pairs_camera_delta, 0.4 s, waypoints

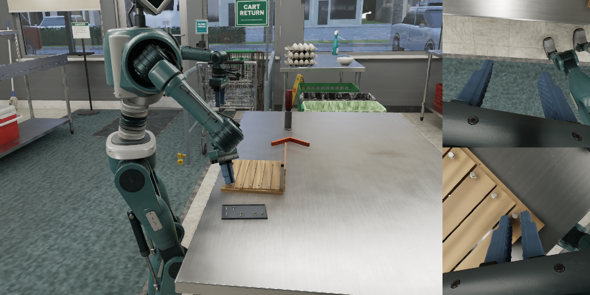R 32 122 1509, 23 97 -5, -68 12 -73, 13. L -5 -207 1890, 2 95 31, -31 30 -90, 56. Base. Camera 631, -2 -95 -32

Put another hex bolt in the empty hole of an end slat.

R: position x=+10 y=-16 z=-28 rotation rx=+7.3 ry=+3.3 rz=+7.7 grip=+2 | L: position x=+0 y=+0 z=+0 | base forward=+0 left=+0 turn_left=+0.0
